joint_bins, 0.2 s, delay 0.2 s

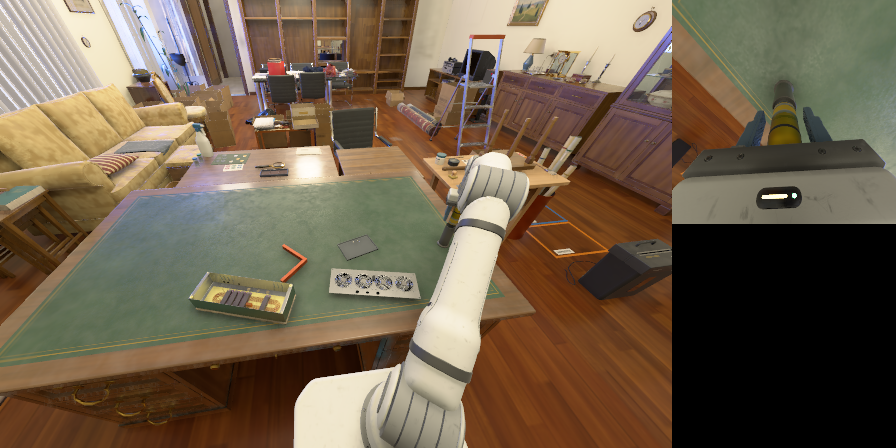R joints 36 50 63 0 68 -8, 616 -404 138, 1 1 -100, 47 88 1, 54. Torso joints 430. Base. Camera 7 140 709, 74 -9 -66, -12 -99 0

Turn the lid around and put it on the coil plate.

128 125 122 128 137 128 126 128 128 128 128
